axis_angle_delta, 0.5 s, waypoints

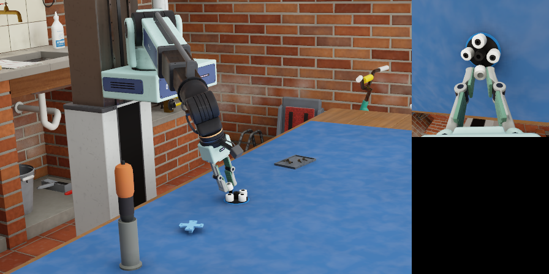R 534 -346 804, 10 29 -95, -30 -90 -31, 19. Base. Camera 1461 -1806 1379, -54 80 -25, 83 55 -4

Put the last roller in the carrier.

position: 0.1 0.5 -0.5; rotation: -0.95 0.30 0.06 3.3; gripper: 0.9
